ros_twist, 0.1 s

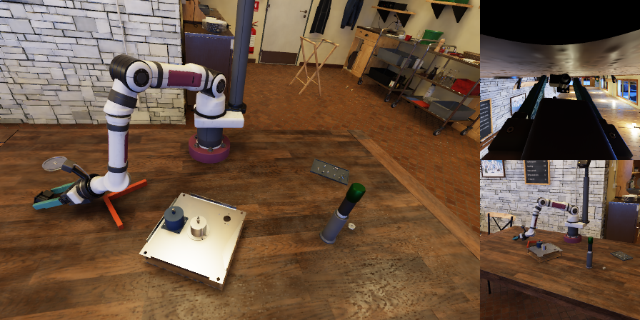R 238 -487 777, -17 -90 -41, 97 -23 11, 54. Camera 755 -66 1329, -75 20 -62, 17 98 11

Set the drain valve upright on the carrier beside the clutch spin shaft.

twist: {linear: {x: 0.000, y: 0.000, z: 0.000}, angular: {x: 0.00, y: 0.00, z: 0.00}}
gripper: {position: 0.014}
